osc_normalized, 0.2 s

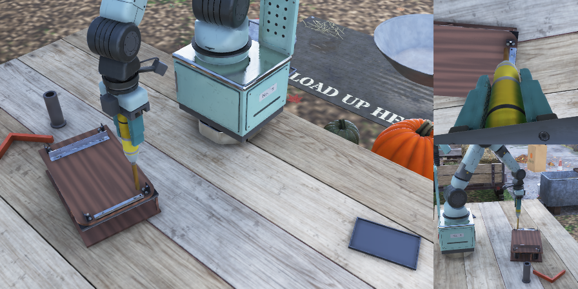R 404 66 250, 0 -1 -100, -1 100 -1, 36. Camera 835 708 871, -56 -51 -66, -67 75 -1

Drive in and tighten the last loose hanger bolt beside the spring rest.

[-0.030, 0.015, 0.000, 0.000, 0.000, 0.000, 0.97]
